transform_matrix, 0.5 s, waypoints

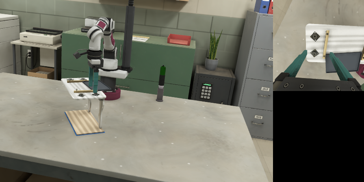R 508 64 224, 0 0 -100, -85 -53 0, 80. Camera 1778 473 669, -94 -15 -32, -19 98 9
matrix: 0.529 -0.848 -0.003 0.508 -0.848 -0.529 -0.002 0.064 0.000 0.004 -1.000 0.224; gripper: 0.080

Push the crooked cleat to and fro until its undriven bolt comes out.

matrix: -0.479 -0.878 -0.006 0.507 -0.878 0.479 0.003 0.064 0.000 0.007 -1.000 0.226
